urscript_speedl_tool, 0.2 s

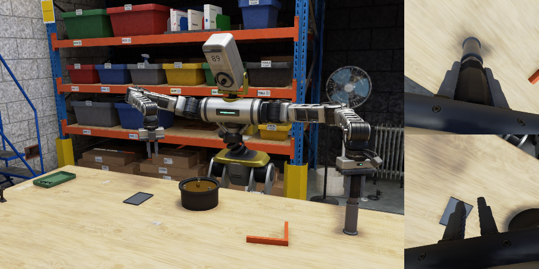R -234 439 1510, 1 100 0, 98 -1 22, 19. L 485 461 1071, 0 100 0, -100 0 -8, 34. Base. Camera 602, -1 23 97, 100 3 0

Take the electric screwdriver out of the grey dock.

speedl(in_tool([0.000, 0.000, 0.000, 0.00, 0.00, 0.00]), a=5) # right
rq_move(210) # right
speedl(in_tool([-0.005, -0.002, -0.060, 0.00, 0.00, 0.00]), a=5) # left
rq_move(200) # left
set_base([0.000, 0.000, 0.00])
